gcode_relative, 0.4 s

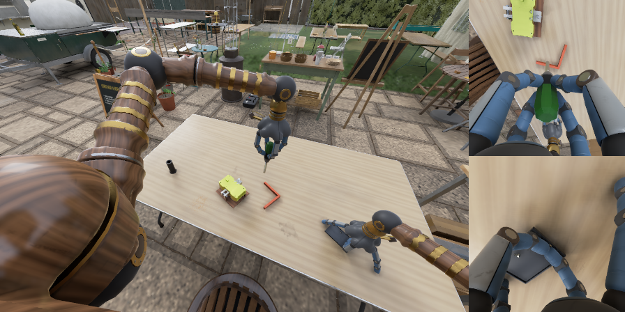R 540 -399 765, 0 0 -100, -84 53 0, 0, tips 0 -8 162, 131 0 169, 0 7 162, -131 0 169. L 646 84 1133, -2 1 -100, 87 49 -1, 25, tips 0 22 178, 22 0 179, 0 -23 178, -22 0 178. Base. Head 23 46. Camera 112 30 1636, 64 27 -72, 38 -92 0

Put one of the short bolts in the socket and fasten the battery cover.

T1 G91 G1 X2.1 Y3.0 Z5.7
T1 M100 (thumb) 0.0 -0.3 1.0
T1 M100 (index) 5.1 0.1 -3.0
T1 M100 (middle) 0.8 1.0 0.5
T1 M100 (ring) -4.9 0.0 -2.8
T2 G91 G1 X0.0 Y0.0 Z0.0 A0.0 B0.0 C0.0 S10.1
